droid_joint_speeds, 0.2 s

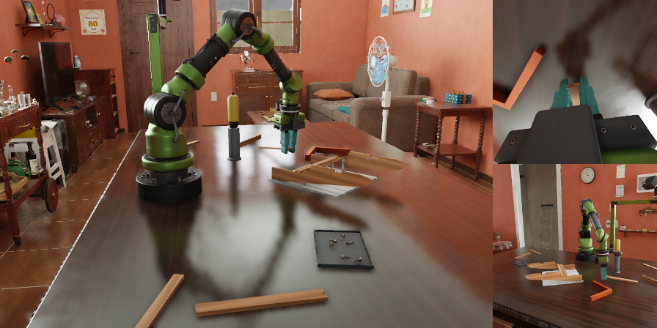R joints -25 42 15 90 -24 57 95, 383 290 33, -2 6 -100, -93 -38 0, 18. Camera 73 -1130 382, 11 96 -27, 99 -12 -2

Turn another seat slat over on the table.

[-0.18, 0.12, -0.15, -0.01, -0.15, -0.07, 0.21, 1.00]
